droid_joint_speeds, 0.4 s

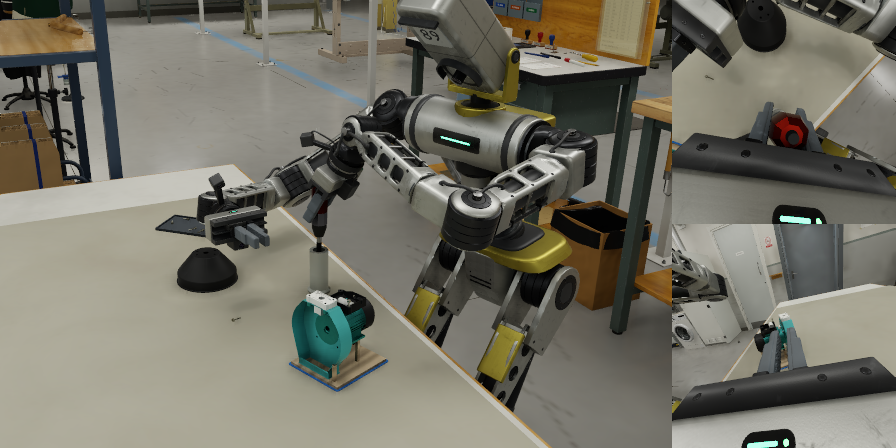R joints 40 37 -33 80 135 -61 100, 528 -107 173, 17 99 3, 99 -17 0, 10. L joints 81 4 -73 104 73 -80 23, 358 -148 171, 14 -48 -87, -96 -27 -1, 30. Torso joints 313. Base. Camera 1278 920 724, -62 -68 -38, -74 67 1

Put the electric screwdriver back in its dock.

[0.00, 0.00, 0.00, 0.00, 0.00, 0.00, 0.00, 0.91, -0.15, 0.04, -0.13, 0.03, -0.16, 0.12, -0.01, 1.00, 0.000, 0.000, 0.000, 0.000]
